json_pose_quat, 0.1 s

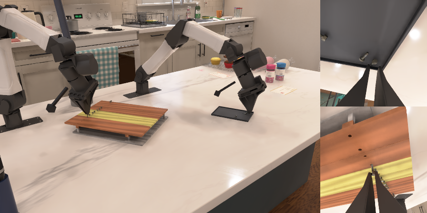R 259 -81 823, -17 46 -87, -94 -35 0, 6. L 576 473 780, 46 21 -87, -40 92 1, 12. Camera 1176 -420 1209, -75 55 -37, 60 80 -3
{"right": {"position": [0.259, -0.081, 0.823], "rotation": [0.146, -0.795, 0.550, 0.210], "gripper": 0.006}, "left": {"position": [0.576, 0.473, 0.780], "rotation": [0.253, -0.196, 0.946, 0.057], "gripper": 0.012}}

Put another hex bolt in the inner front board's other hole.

{"right": {"position": [0.260, -0.082, 0.823], "rotation": [0.166, -0.786, 0.547, 0.236], "gripper": 0.000}}
